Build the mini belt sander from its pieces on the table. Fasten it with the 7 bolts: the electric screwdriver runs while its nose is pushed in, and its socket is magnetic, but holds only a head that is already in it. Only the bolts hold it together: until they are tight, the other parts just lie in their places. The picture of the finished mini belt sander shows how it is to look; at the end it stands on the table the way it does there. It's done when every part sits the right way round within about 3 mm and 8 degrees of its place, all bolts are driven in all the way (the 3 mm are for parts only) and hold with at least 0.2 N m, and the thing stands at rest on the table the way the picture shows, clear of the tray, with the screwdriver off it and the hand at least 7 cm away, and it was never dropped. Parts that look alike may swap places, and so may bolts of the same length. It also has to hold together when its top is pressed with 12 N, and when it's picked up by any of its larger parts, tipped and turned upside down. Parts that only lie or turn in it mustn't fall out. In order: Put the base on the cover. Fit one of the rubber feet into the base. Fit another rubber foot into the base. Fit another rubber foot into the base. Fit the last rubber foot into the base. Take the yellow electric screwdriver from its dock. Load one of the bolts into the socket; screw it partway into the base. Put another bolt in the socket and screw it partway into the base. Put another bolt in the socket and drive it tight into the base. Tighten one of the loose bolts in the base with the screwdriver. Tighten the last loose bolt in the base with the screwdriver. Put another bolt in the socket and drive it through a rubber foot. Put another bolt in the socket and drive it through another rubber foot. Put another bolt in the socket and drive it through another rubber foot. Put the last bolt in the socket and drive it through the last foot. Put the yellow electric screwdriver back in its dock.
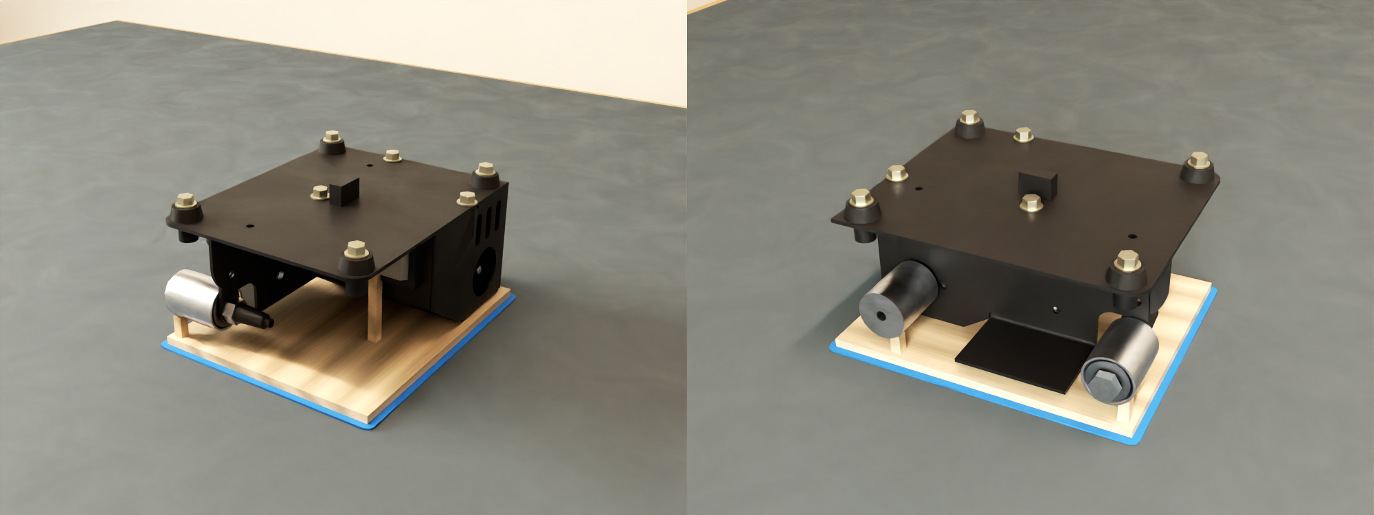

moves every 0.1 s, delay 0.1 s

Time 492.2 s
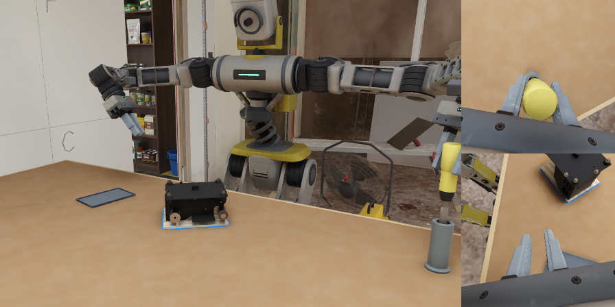C513 R431558553556579476475489404020e404520638 L604555433467594489466499594034e624516511

L501515500
L501510500
L500507500
L500506500
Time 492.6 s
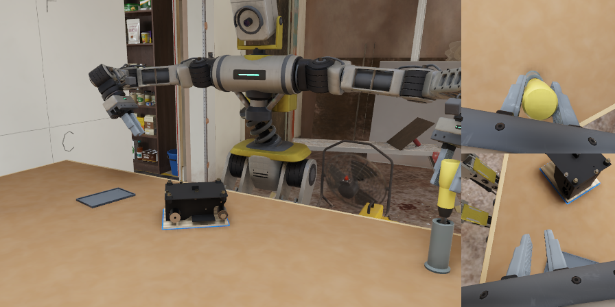C513 R431558553556579476475489404020e404520638 L605563433467594489466500594034e625518511

L500507500
L500507500
L500506501
L500506501
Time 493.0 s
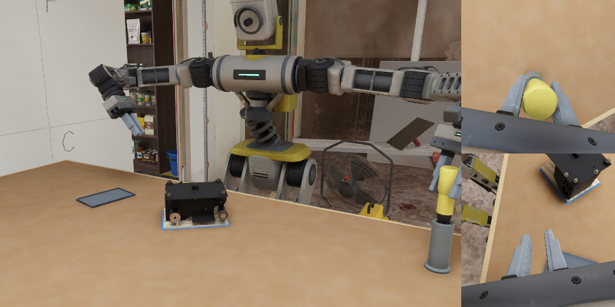C513 R431558553556579476475489404020e404520638 L604566433467594489466500594034e625519511

L500504500
L500501500
hold
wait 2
L500501500500500500522
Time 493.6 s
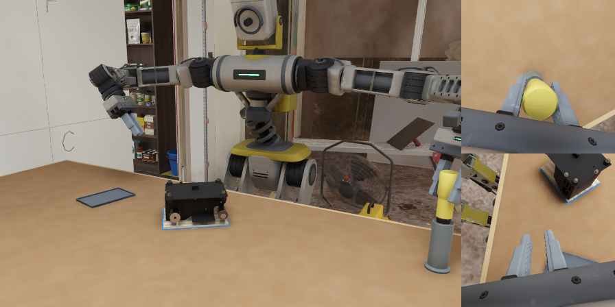C513 R431558553556579476475489404020e404520638 L605568433467594489466500594034e625519512

hold
hold
hold
L500499500
L500493500
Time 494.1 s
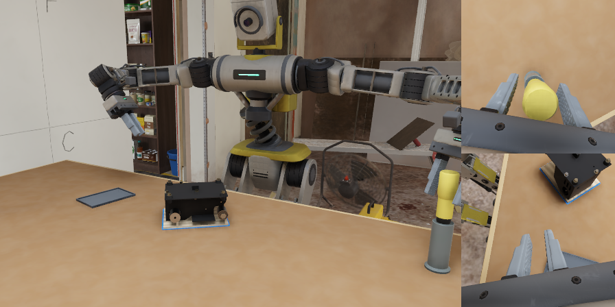C513 R431558553556579476475489404020e404520638 L604568433467594489466500594056e625519512

L500484500
L500475499
L500469499
L500466500
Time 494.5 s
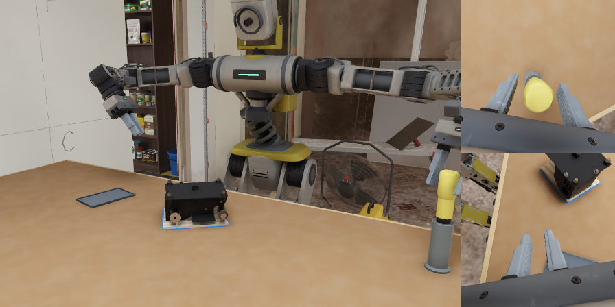C513 R431558553556579476475489404020e404520638 L605562433467594489466500594056e625518511

L500467501
L499472500
L499478500
L500487500
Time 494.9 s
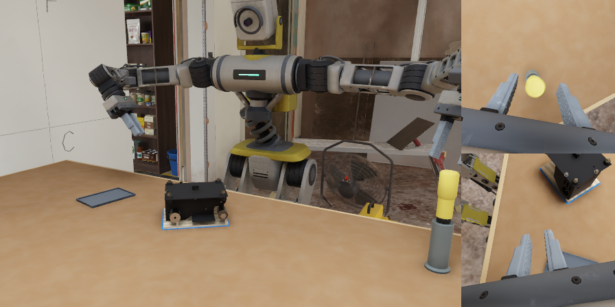C513 R431558553556579476475489404020e404520638 L604548433467594489466500594056e623515509

hold
hold
hold
hold
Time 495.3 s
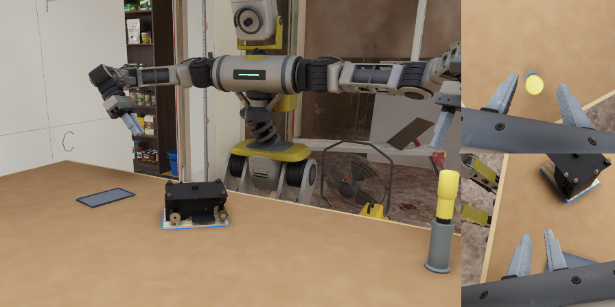C513 R431558553556579476475489404020e404520638 L605544433467594489466500594056e622514508

hold
hold
hold
hold
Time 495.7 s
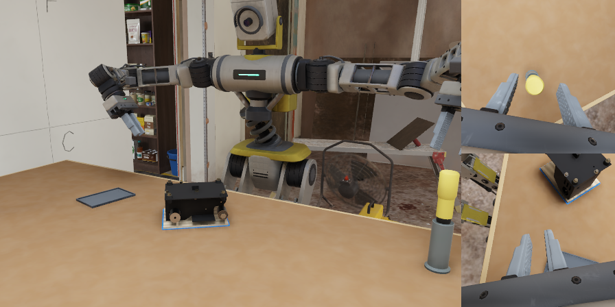C513 R431558553556579476475489404020e404520638 L604544433467594489466500594056e622514508

hold
hold
hold
hold
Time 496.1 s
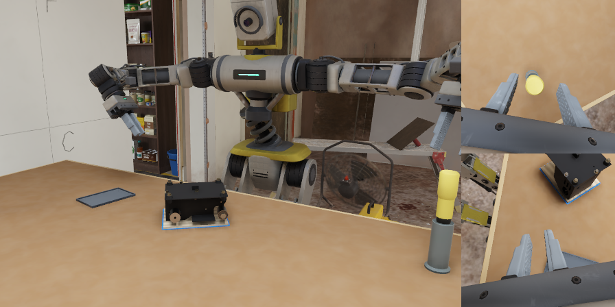C513 R431558553556579476475489404020e404520638 L604544433467594489466500594056e622514508

done
